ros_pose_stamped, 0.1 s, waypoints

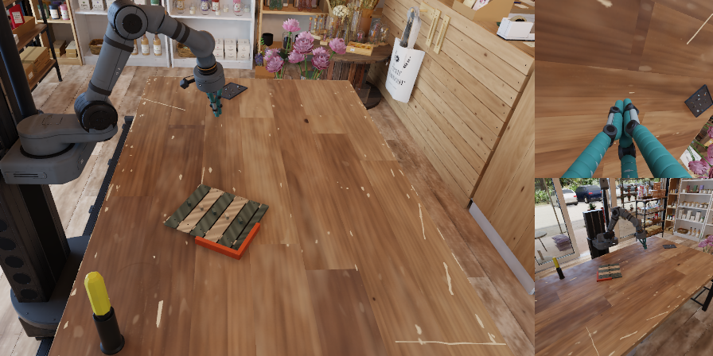R 563 263 86, 13 29 -95, -80 60 7, 2. Base. Camera 624 -1090 802, 9 80 -60, 100 -6 6
pose: {position: {x: 0.5629, y: 0.2633, z: 0.0856}, orientation: {x: -0.438, y: 0.884, z: 0.101, w: 0.125}}
gripper: {position: 0.0018}
base: {forward: 0.0000, left: 0.0000, turn_left: 0.000}

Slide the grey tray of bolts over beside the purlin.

pose: {position: {x: 0.5683, y: 0.3116, z: 0.0863}, orientation: {x: -0.436, y: 0.884, z: 0.104, w: 0.130}}
gripper: {position: 0.0000}
base: {forward: 0.0000, left: 0.0007, turn_left: 0.000}
